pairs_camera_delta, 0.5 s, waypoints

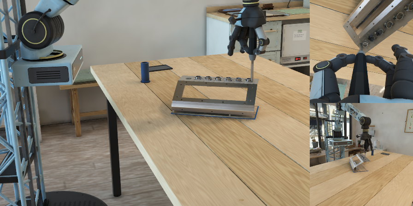R 367 -189 1723, 9 95 31, -46 -23 85, 22, tips 0 -26 158, 30 94 176, 0 19 160, -30 95 176. Camera 579, -3 -95 -31

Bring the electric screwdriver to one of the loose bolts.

position x=+0 y=-1 z=+2 grip=-14 thumb thumb_x=+0 thumb_y=+13 thumb_z=-6 index index_x=+0 index_y=+0 index_z=+0 middle middle_x=+0 middle_y=-20 middle_z=-10 ring ring_x=+0 ring_y=+0 ring_z=+0
